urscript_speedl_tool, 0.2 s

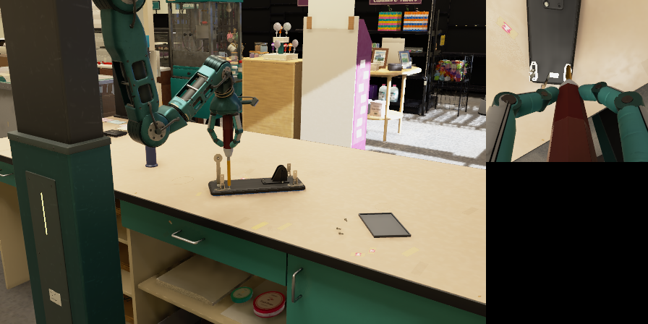R -52 371 1467, 2 100 1, -26 1 -96, 24, tips 0 -19 151, 21 12 151, -15 9 151. Base. Camera 543, 0 28 96, 100 1 0

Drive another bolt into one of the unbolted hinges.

speedl(in_tool([-0.009, 0.012, 0.000, 0.00, 0.00, 0.00]), a=5)
rq_move(241)
set_thumb([0.000, 0.000, 0.000])
set_index([0.000, 0.000, 0.000])
set_middle([0.000, 0.000, 0.000])
set_base([0.000, 0.000, 0.00])
